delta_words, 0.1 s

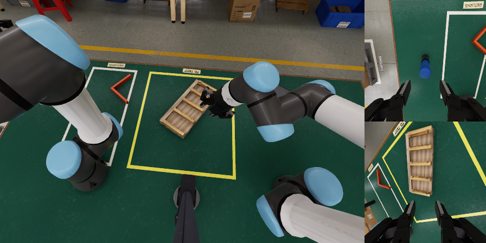R 99 617 383, -34 91 24, 73 42 -54, 41. L -648 562 569, -1 100 0, 99 1 -10, 58. Camera 845, 0 88 47, 100 0 0

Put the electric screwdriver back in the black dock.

L up 5 tipaway 0
